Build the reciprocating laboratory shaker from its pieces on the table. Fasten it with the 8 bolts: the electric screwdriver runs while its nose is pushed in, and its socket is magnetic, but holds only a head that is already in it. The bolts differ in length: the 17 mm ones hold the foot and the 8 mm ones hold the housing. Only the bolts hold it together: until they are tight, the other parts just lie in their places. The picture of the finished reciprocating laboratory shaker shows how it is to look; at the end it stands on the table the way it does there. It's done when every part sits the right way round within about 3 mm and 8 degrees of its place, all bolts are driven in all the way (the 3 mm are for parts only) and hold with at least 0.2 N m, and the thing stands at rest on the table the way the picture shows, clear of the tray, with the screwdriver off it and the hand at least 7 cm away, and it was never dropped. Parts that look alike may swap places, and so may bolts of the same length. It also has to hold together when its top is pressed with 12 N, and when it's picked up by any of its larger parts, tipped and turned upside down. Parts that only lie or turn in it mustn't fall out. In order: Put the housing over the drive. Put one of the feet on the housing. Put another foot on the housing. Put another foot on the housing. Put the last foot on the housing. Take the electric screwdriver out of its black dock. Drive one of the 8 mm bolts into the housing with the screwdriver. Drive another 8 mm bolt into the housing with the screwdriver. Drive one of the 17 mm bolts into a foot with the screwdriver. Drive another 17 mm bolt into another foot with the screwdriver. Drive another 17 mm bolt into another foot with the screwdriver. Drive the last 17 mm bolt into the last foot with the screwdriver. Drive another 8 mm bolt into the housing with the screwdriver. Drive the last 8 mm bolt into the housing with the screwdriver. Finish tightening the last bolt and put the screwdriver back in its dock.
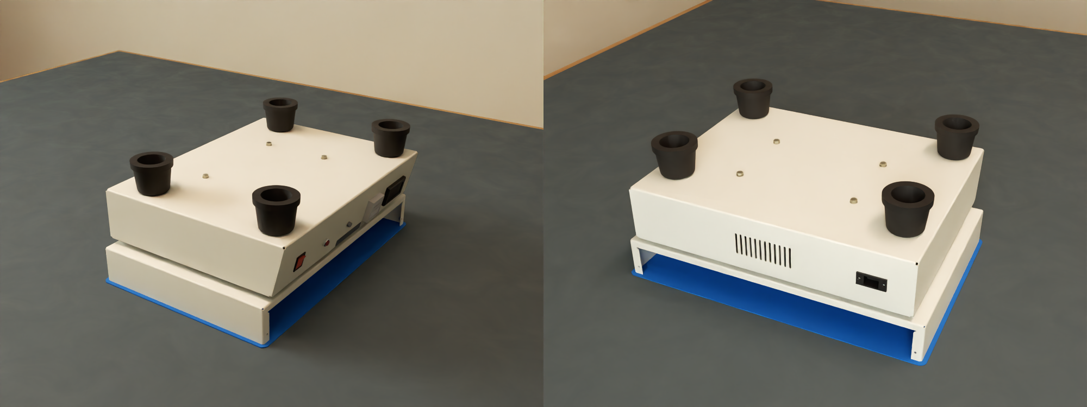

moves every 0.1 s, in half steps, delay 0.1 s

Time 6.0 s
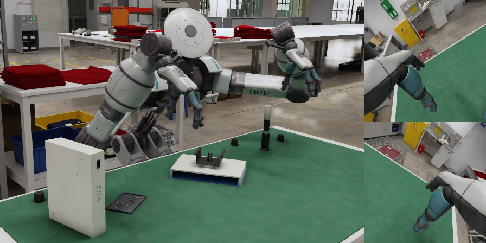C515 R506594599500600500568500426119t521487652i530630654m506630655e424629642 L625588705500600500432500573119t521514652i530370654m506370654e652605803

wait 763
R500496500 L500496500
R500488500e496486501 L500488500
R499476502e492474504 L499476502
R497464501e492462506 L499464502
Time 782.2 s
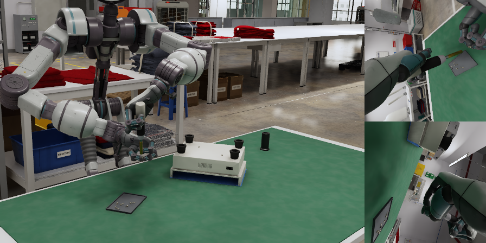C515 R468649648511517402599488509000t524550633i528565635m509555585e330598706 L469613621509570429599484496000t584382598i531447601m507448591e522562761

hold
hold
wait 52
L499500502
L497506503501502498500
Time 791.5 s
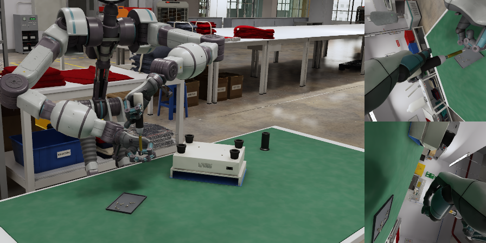C515 R468649648511517402599488509000t524550633i528565635m509555585e330598706 L467604631514548413597477503000t584382598i531447601m507448591e539554774

hold
hold
hold
hold
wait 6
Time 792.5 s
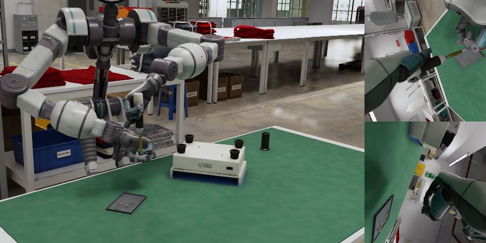C515 R468649648511517402599488509000t524550633i528565635m509555585e330598706 L467604631514548413597477503000t584382598i531447601m507448591e539554774

hold
hold
hold
hold
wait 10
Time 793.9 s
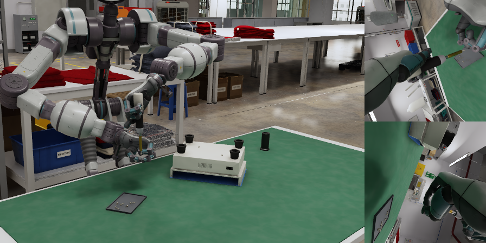C515 R468649648511517402599488509000t524550633i528565635m509555585e330598706 L467604631514548413597477503000t584382598i531447601m507448591e539554774

hold
hold
hold
hold
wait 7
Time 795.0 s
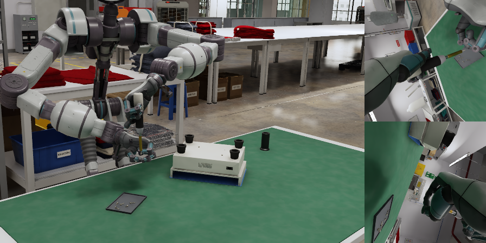C515 R468649648511517402599488509000t524550633i528565635m509555585e330598706 L467604631514548413597477503000t584382598i531447601m507448591e539554774

hold
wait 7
R499502504 L500492500
R499502510 L500482500
R497504514503502499500 L504466501
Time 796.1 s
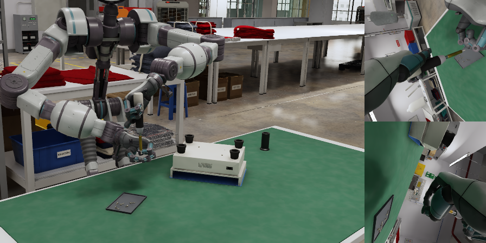C515 R468650649511517402599488509000t524550633i528565635m509555585e330598706 L467602631514548413597477503000t584382598i531447601m507448591e539554774

R496506513508506496500 L509454505e508474507
R496510507513510492500 L527450509
R496510499519514487500 L547458516
R496512488523518487500e511506499 L570480524501500503500e539504541
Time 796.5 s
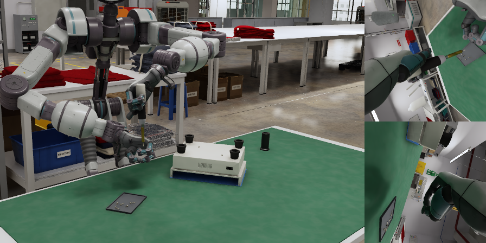C515 R466652649505527404598481500000t524550633i528565635m509555585e330600707 L474594633514548414597477503000t584382598i531447601m507448591e542550777

R496512480528520486500 L589498530
R497510472529520484500 L603508533e547526560
R496512473529520484500 L609514533499500502500e545530562
R494510473529522484500 L609514533
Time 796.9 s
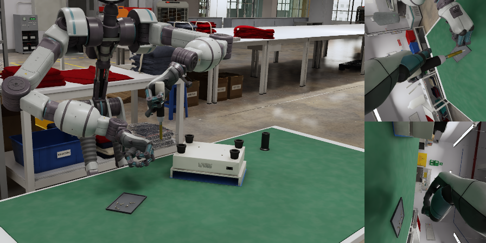C515 R465655644496546411594473481000t524550633i528565635m509555584e333601707 L495596640513548413598479503000t584382598i531447601m507448591e551555789

R493510472529522484500 L607516532e535532558
R493510470529520484500 L605516531499500502500e530530555
R493514472529520484500 L604514529
R493512472529520484500 L604516529e522528548
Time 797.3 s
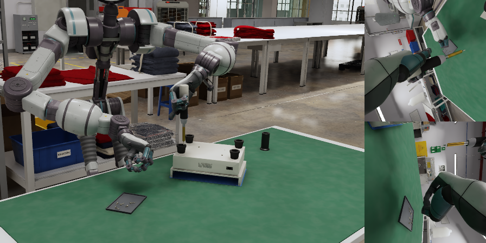C515 R464659639490564424587469462000t524550633i528565635m509555584e335601707 L516599646513547412598480504000t584382598i531447601m507448591e558562801

R493512472529522484500 L604512529e521522545
R491510470529522484500 L602510530499500502500e519518544
R493510470529520484500 L601508532
R491512470527520484500 L602510535e514516541
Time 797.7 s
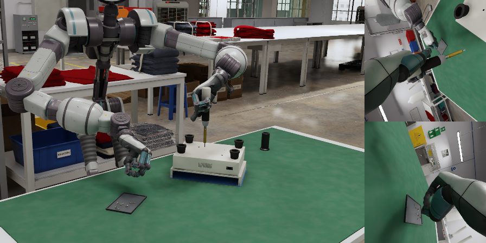C515 R462662634487578438578469445000t524550633i528565635m509555585e338602706 L535601652512546412598481503000t584382598i531447601m507448591e562567810

R493512470527520484500 L604514535499500502500e513516536
R491514470529520484500e513494494 L601514532
R490512467529522484500 L590512528
R490510467529522484500 L567504521
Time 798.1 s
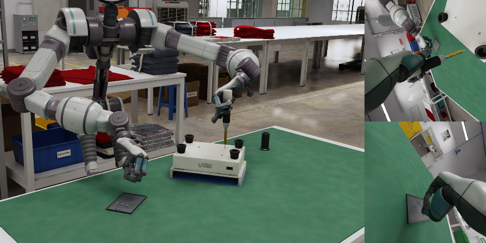C515 R461665628489589457565474429000t524550633i528565635m509555584e341601705 L555604659512545412598482503000t584382598i531447601m507448591e564570816

R489514469529520482500 L544506515502498501500
R489512469529520482500 L521502507
R487512468529520484500 L508498503
R489514471527520484500
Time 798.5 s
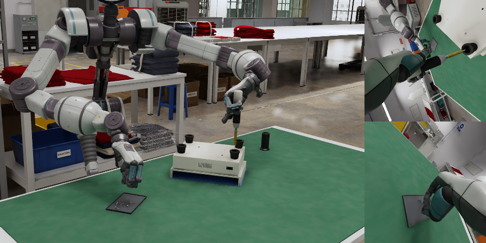C515 R459668623495597478551484416000t524550633i528565635m509555584e344601704 L561605661512545412598482504000t584382598i531447601m507448591e564571817

R489516471527520484500e515494494
R490514473526520486500
R489510475523518487500
R491512482518514489500
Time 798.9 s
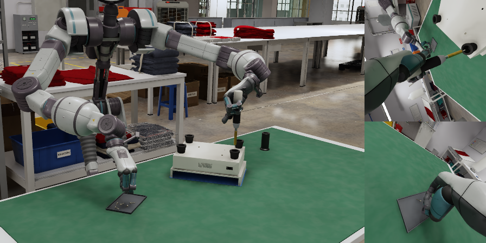C515 R457671618503600497538496407000t524550633i528565635m509555584e347600703 L561605661512545412598482504000t584382598i531447601m507448591e564571817

R494508487511508493500
R498502493506504496500
hold
hold
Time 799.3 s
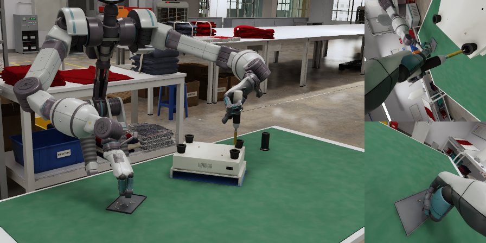C515 R457672617507600502534500406000t524550633i528565635m509555584e348600703 L561605661512545412598482504000t584382598i531447601m507448591e564571817

hold
R498500499
hold
hold
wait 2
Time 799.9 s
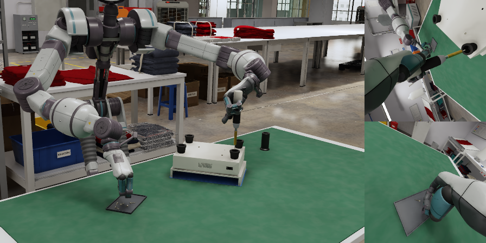C515 R457673616507600502534500406000t524550633i528565635m509555584e348600703 L561605661512545412598482504000t584382598i531447601m507448591e564571817

hold
hold
hold
hold
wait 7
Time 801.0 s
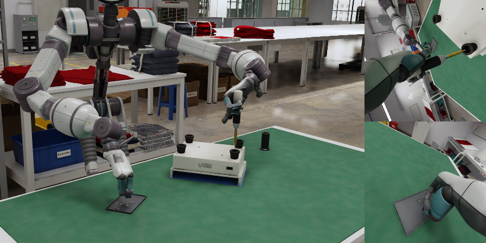C515 R456673616507600502534500406000t524550633i528565635m509555584e348600703 L561605661512545412598482504000t584382598i531447601m507448591e564571817

hold
hold
hold
hold
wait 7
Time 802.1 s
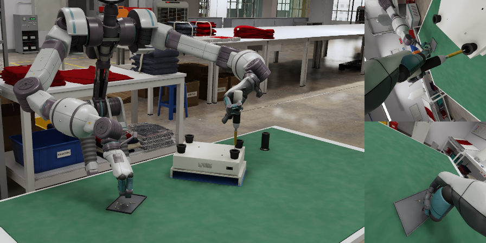C515 R457673616507600502534500406000t524550633i528565635m509555584e348600703 L561605661512545412598482504000t584382598i531447601m507448591e564571817

hold
hold
hold
hold
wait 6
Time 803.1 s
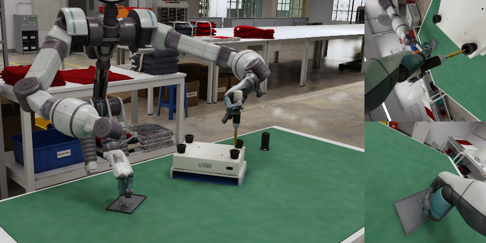C515 R457673616507600502534500406000t524550633i528565635m509555584e348600703 L561605661512545412598482504000t584382598i531447601m507448591e564571817

hold
hold
hold
hold
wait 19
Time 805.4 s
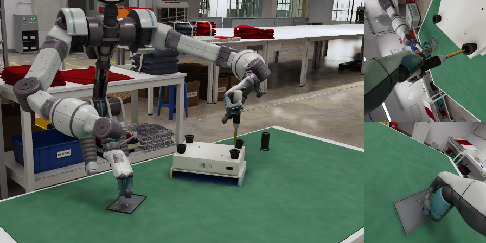C515 R457673616507600502534500406000t524550633i528565635m509555584e348600703 L561605661512545412598482504000t584382598i531447601m507448591e564571817

hold
hold
hold
hold
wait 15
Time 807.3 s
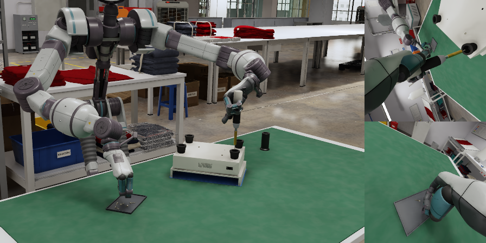C515 R457673616507600502534500406000t524550633i528565635m509555584e348600703 L561605661512545412598482504000t584382598i531447601m507448591e564571817

hold
hold
hold
hold
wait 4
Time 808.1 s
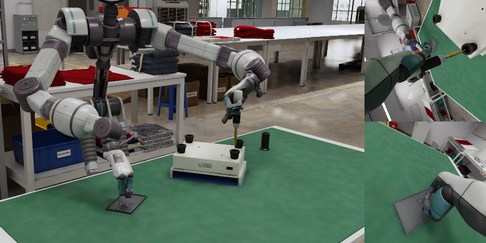C515 R457673616507600502534500406000t524550633i528565635m509555584e348600703 L561605661512545412598482504000t584382598i531447601m507448591e564571817

hold
hold
hold
hold
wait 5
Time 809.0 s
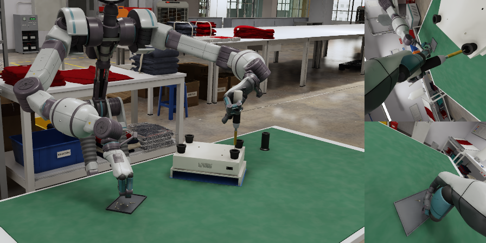C515 R457673616507600502534500406000t524550633i528565635m509555584e348600703 L561605661512545412598482504000t584382598i531447601m507448591e564571817

hold
hold
hold
hold
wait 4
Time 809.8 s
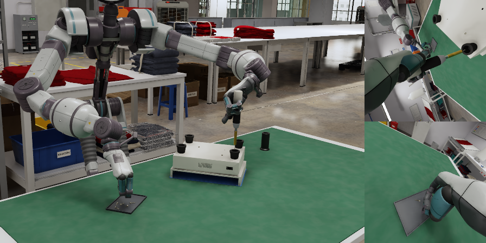C515 R457673616507600502534500406000t524550633i528565635m509555584e348600703 L561605661512545412598482504000t584382598i531447601m507448591e564571817

hold
hold
hold
hold
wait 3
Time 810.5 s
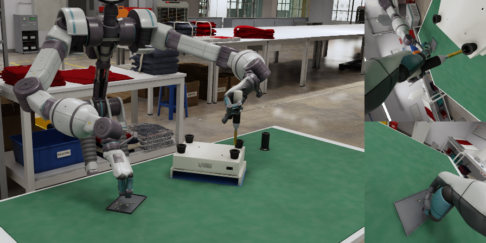C515 R457673616507600502534500406000t524550633i528565635m509555584e348600703 L561605661512545412598482504000t584382598i531447601m507448591e564571817

hold
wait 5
R502500501
R506504502500494500500t500499500i500502500m500500502 L500502500
R510508501500488500500t500496500i499505500m500500506 L500508500
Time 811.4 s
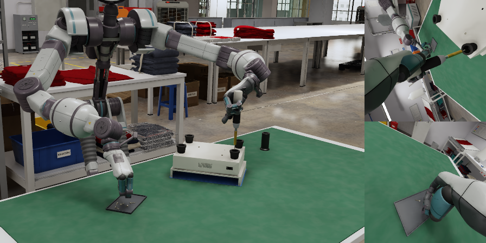C515 R457673617507600502536500407000t524550633i528566635m509554586e349601703 L561605661512545412598482504000t584382598i531447601m507448591e564571817

R516514501500480500500t500494501i499507501m500500507 L500518500e499504497
R523516501500476500500i499506501m499500506 L503522499
R522516503500478500500 L502526501
R516512501500484500500t500499500 L500524500
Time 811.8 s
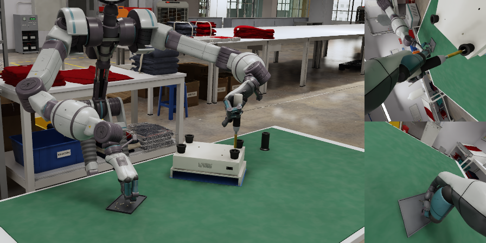C515 R461676617506600503550500413000t524544634i527572636m508554593e352601703 L562610661512546412598482504000t584382598i531447601m507448591e563573817

R506514500 L499518502
R500514500 L497508501
R497514501 L499502502
R500510500 L497504501
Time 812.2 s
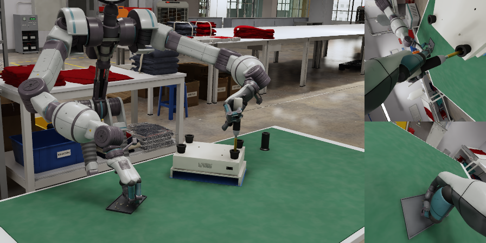C515 R462679617506600503551500414000t524544633i527572636m508554593e353601703 L561612661512545412598482504000t584382598i531447601m507448591e563575817

R500508500 L499504502
R500506500 L499504502
hold
L500500500
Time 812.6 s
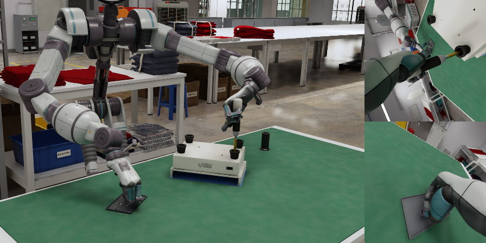C515 R462680617506600503551500414000t524544633i527572635m508554593e353602704 L562613661512545412598482504000t584382598i531447601m507448591e563575817

hold
L500500500
hold
hold
hold
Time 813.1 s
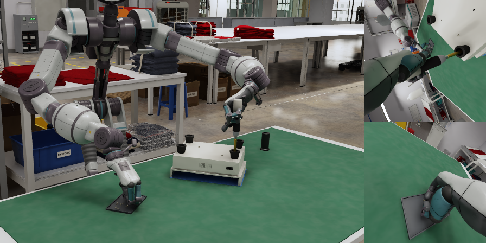C515 R462680617506600503551499414000t524544633i527572635m508554593e353602704 L562613661512545412598482504000t584382598i531447601m507448591e562575817

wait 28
Rt500503500i500498500
Rt500505500i500495500 L498500499
Rt500505500
Rt500504500i501495500 L498502499e501494498
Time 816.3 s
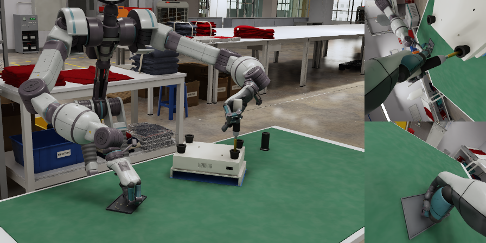C515 R462680617506600503551499414000t524548633i527569636m508554593e353602704 L561614661512545412598482504000t584382598i531447601m507448591e562575817

Rt500500499i500499499 L500504500
Rt500502499i500498499m500500497 L500504500
Ri500498499m501499496 L498504499
L498504499
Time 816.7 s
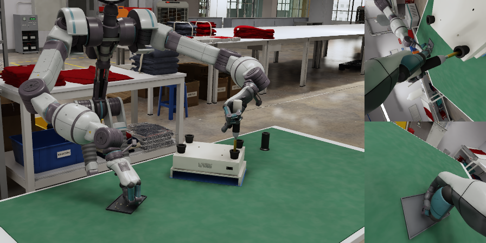C515 R462680617506600503551500414000t524549633i528567635m508554591e353602704 L561615661512546412598482504000t584382598i531447601m507448591e562575817

Rm500500496 L500504500500500500500
L503506499
Rm500501497 L503508499498500499500
L501512498
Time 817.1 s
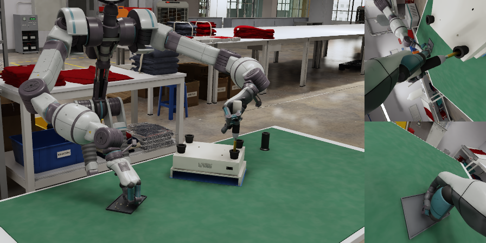C515 R462680617506600503551500414000t524550633i528567635m509554586e353602704 L561615661512545412598482504000t584382598i531447601m507448591e562576817

L501514498
Rm500500499 L501512498498500499500
hold
hold
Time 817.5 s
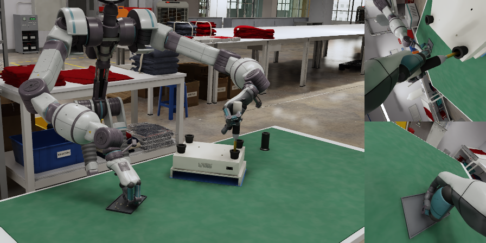C515 R462680617506600503551500414000t524550633i528567635m509555585e353602704 L561616661512545412598482504000t584382598i531447601m507448591e562576816

hold
hold
R500500500
R502496501
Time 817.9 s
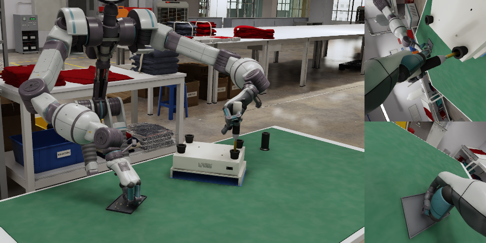C515 R462680617506600503551500414000t524550633i528567635m509555585e353602704 L561616661512546412598481504000t584382598i531447601m507448591e562576816

R503492499 L501508498
R503486497
R497480497 L501508498
R491476495
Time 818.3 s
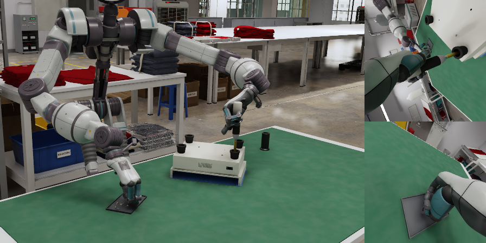C515 R461677617506600503551500414000t524550633i528567635m509555585e353601703 L562616660512546412598482504000t584382598i531447601m507448591e562576816

R484474490 L500508500
R479476487e482480492
R479482487 L498510499
R490490492
